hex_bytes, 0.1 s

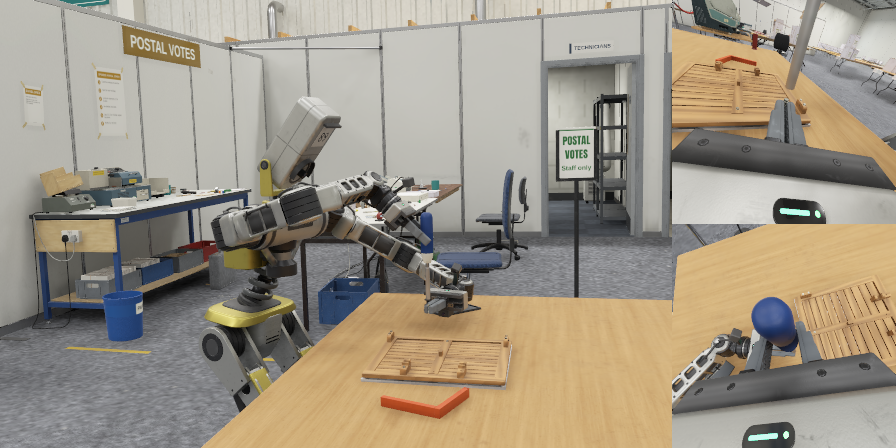R 227 261 1825, 69 68 -24, -33 0 -94, 33. L 232 450 1833, -56 5 -83, -83 0 56, 2. Base. Camera 529, 0 12 99, 100 4 0

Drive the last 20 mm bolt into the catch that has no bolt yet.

800800800800800800C93800800800800800800F45800800800
